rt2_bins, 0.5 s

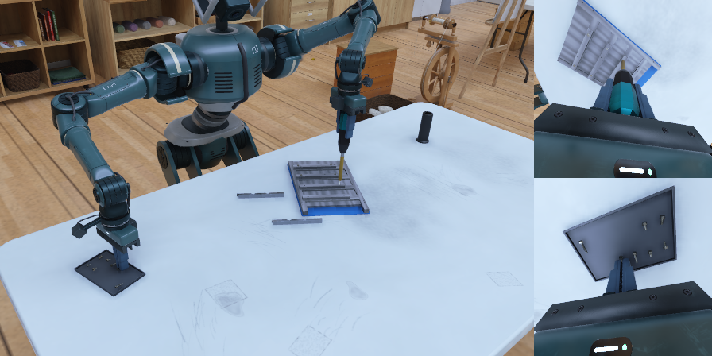R 410 -555 775, 0 0 -100, -99 -17 0, 2. L 464 136 967, 1 0 -100, 99 -17 1, 33. Base. Camera 1356 -873 1575, -67 54 -50, 62 79 3

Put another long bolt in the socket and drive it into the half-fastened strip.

0 128 128 128 128 128 128 255 129 127 122 128 128 128 254 128 128 128
